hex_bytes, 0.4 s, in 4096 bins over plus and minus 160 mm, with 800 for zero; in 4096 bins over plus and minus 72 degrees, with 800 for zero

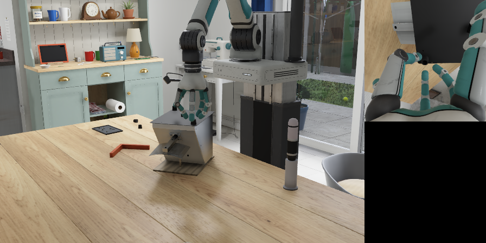R 32 347 1475, 0 100 0, 97 0 24, 36, tips 0 -26 147, 113 -37 129, 15 21 147, -15 21 146, -113 -37 129. Base. Camera 571, -1 24 97, 100 2 0

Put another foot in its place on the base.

B6B78673A8018008AAB938007C980280080080081382E8007EE81F800800800800800800800
